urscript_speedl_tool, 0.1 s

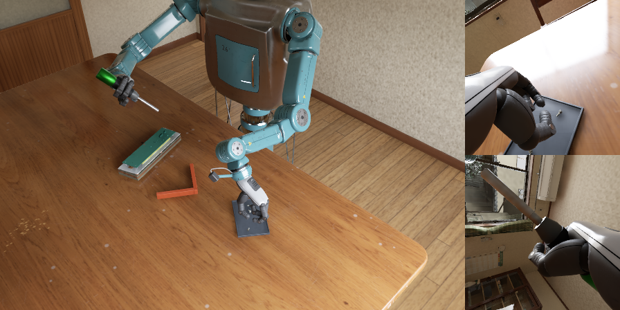R -352 737 1117, -17 21 -96, 61 -75 -27, 0, tips 35 64 103, 20 38 67, 6 37 67. L 45 1014 902, -12 97 -21, -87 0 50, 2, tips 18 -34 106, 18 -60 108, 6 -43 74. Base. Camera 1044, -1 64 77, 100 1 0

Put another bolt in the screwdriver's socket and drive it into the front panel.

speedl(in_tool([0.000, 0.000, 0.000, 0.00, 0.00, 0.00]), a=5) # right
rq_move(255) # right
set_thumb([0.000, 0.000, 0.000]) # right
set_index([0.000, 0.000, 0.000]) # right
set_middle([0.000, 0.000, 0.000]) # right
speedl(in_tool([0.000, 0.000, 0.000, 0.00, 0.00, 0.00]), a=5) # left
rq_move(249) # left
set_thumb([0.000, 0.000, 0.000]) # left
set_index([0.000, 0.000, 0.000]) # left
set_middle([0.000, 0.000, 0.000]) # left
set_base([0.000, 0.000, 0.00])
